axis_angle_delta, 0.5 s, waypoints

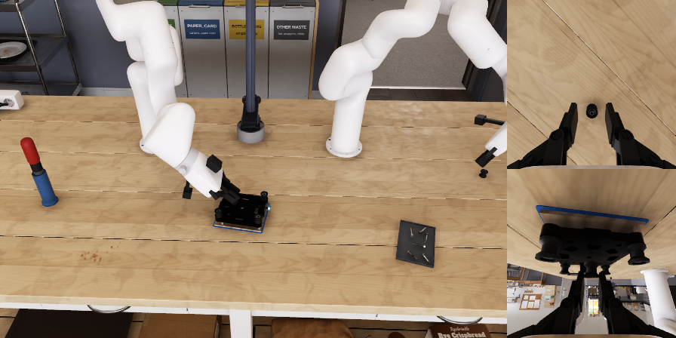R 404 -39 84, 0 71 -71, -100 0 0, 21. L 200 754 75, -24 -25 -94, -70 71 0, 40. Camera 1351 71 936, -78 -4 -63, -4 100 -1

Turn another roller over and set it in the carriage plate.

right position: 0.0 0.0 0.0; gripper: 1.0
left position: -0.1 0.0 -1.7; rotation: 0.83 0.45 0.32 0.3
